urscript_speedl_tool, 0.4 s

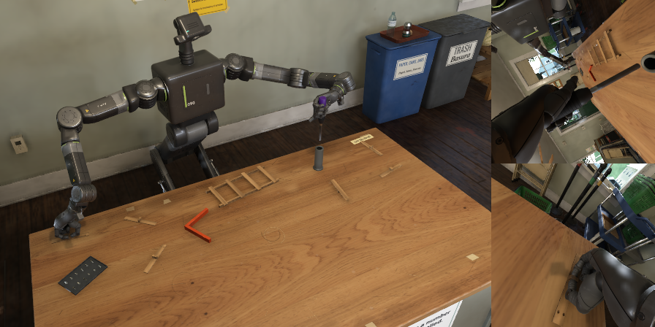R -759 1242 1221, 0 100 0, -97 0 -24, 0, tips 18 35 106, 19 55 107, 7 44 71, -10 40 64, -21 39 57. L 279 951 1573, -9 34 -94, 99 -6 -11, 0, tips 63 -97 79, 21 -40 87, 5 -32 76, -10 -30 69, -29 -47 76. Base. Camera 2001, -3 59 80, 100 5 0

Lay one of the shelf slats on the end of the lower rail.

speedl(in_tool([-0.001, 0.002, -0.042, 0.00, 0.00, 0.00]), a=5) # right
rq_move(255) # right
set_thumb([-0.001, 0.003, 0.001]) # right
set_index([0.000, 0.000, 0.000]) # right
set_middle([0.000, 0.000, -0.010]) # right
set_ring([0.000, 0.002, -0.007]) # right
set_little([-0.001, 0.003, -0.005]) # right
speedl(in_tool([0.000, 0.000, 0.000, 0.00, 0.00, 0.00]), a=5) # left
rq_move(255) # left
set_thumb([0.000, 0.000, 0.000]) # left
set_index([0.000, 0.000, 0.000]) # left
set_middle([0.000, 0.000, 0.000]) # left
set_ring([0.000, 0.000, 0.000]) # left
set_little([0.000, 0.000, 0.000]) # left
set_base([0.000, 0.000, 0.000])
